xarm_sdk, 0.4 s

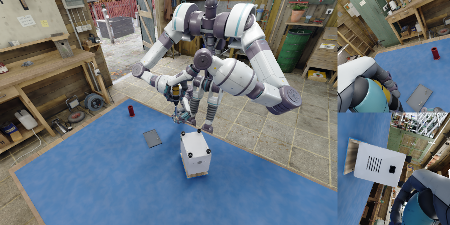R 517 52 184, 92 -28 -28, 33 93 15, 0, tips 25 50 133, 28 67 135, 9 55 84. L 506 64 356, 1 -3 -100, -61 79 -4, 26, tips 22 -33 153, 33 -77 154, 8 -82 154. Base. Camera 1087 481 843, -60 -49 -64, -60 80 -5
right.set_servo_cartesian([517.1, 51.8, 184.0, 152.6, 71.3, 134.1])
right.set_gripper_position(0)
right.move_thumb(24.6, 49.5, 133.1)
right.move_index(27.9, 66.8, 135.0)
right.move_middle(9.0, 54.9, 84.0)
left.set_servo_cartesian([506.0, 63.9, 355.8, -177.9, -0.5, -142.5])
left.set_gripper_position(188)
left.move_thumb(21.6, -32.8, 153.1)
left.move_index(33.3, -77.2, 154.2)
left.move_middle(8.4, -81.7, 154.1)
base.move(0.0, 0.0, 0.0)

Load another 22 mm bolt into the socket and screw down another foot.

right.set_servo_cartesian([514.0, 66.7, 197.0, 164.4, 78.3, 153.0])
right.set_gripper_position(4)
right.move_thumb(24.7, 50.9, 132.7)
right.move_index(28.6, 63.1, 132.9)
right.move_middle(9.0, 54.9, 84.1)
left.set_servo_cartesian([505.6, 64.7, 355.6, -177.8, -0.8, -142.5])
left.set_gripper_position(78)
left.move_thumb(22.5, -64.8, 142.1)
left.move_index(31.9, -65.0, 150.3)
left.move_middle(8.0, -62.0, 146.1)
